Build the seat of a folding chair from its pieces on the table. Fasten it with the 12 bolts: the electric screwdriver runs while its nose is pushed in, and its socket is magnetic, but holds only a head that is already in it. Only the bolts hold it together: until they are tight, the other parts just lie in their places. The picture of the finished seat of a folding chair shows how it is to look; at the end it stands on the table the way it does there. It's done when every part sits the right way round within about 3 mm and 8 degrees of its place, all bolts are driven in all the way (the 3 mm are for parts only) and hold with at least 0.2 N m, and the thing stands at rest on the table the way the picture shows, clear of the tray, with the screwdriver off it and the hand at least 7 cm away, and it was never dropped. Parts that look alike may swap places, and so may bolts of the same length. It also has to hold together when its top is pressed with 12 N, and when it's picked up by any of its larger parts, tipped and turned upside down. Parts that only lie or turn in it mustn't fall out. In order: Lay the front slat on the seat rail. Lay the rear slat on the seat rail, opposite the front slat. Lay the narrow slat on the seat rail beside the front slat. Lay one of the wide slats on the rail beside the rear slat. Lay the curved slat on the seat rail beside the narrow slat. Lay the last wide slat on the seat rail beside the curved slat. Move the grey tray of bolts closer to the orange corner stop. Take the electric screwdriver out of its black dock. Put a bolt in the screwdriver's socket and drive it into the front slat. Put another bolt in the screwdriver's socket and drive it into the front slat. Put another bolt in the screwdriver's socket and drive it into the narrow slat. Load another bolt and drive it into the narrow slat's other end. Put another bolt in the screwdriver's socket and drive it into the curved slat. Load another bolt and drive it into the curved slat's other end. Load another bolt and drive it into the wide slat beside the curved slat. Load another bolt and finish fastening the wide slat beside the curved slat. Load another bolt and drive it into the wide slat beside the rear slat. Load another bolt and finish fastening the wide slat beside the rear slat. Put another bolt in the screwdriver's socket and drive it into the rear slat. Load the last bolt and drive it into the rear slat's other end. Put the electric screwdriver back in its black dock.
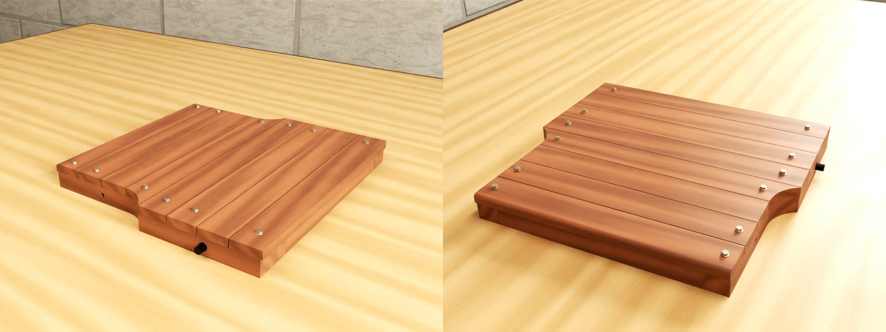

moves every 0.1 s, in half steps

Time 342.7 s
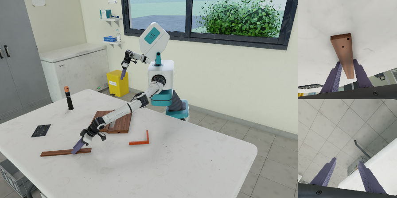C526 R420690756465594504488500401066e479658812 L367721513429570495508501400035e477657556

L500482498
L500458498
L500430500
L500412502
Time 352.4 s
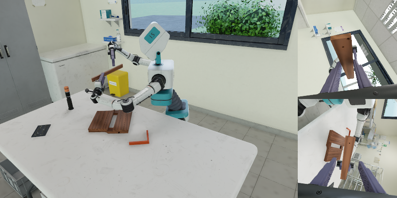C526 R410636714514541410509409460066e457654789 L393651676511462592507408461035e451675576

L506490504508500504500
hold
hold
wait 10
R500500500500500500492
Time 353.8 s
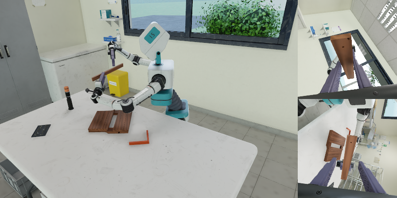C526 R410636714514541410509409460066e457654789 L394650676511460591507409459035e451676577

R499504490
R497508476
R494514458
R493518444
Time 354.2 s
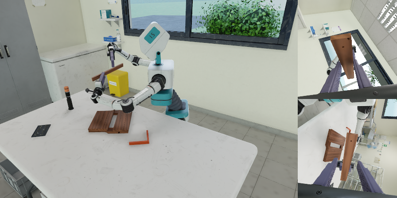C526 R409638707514541410509409460058e456656787 L394650676511460591507409459035e451676577

R493522436
R493522438498500500500
R499520446e491508483
R502520456
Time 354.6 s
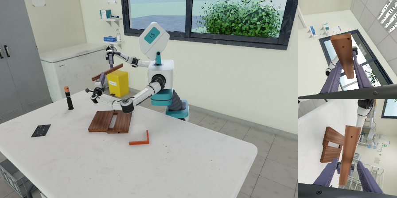C526 R408643694515540410509408461058e453658783 L394651676511460591507409459035e451676577

R506514466500500500500
R505510478
R503506488
hold
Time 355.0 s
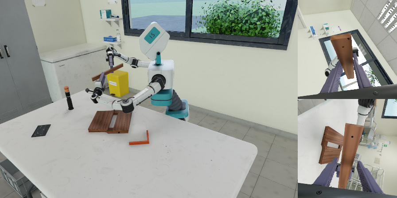C526 R409645690515540410509408461058e453660781 L394650676511460591507409459035e451676577

hold
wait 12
R498500500500500500462
hold
hold
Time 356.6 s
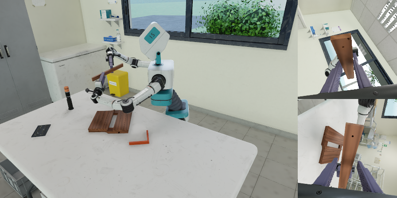C526 R409645690515540410509408461048e453660781 L394650676511460591507409459035e451676577

hold
hold
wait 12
L500502500498500500531
hold
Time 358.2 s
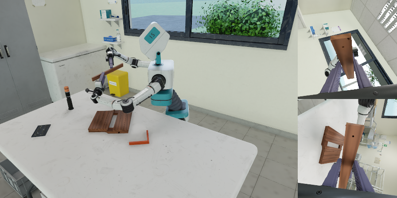C526 R409645690515540410508408461035e453660781 L394650676512460591507409459035e451676577

hold
hold
hold
hold
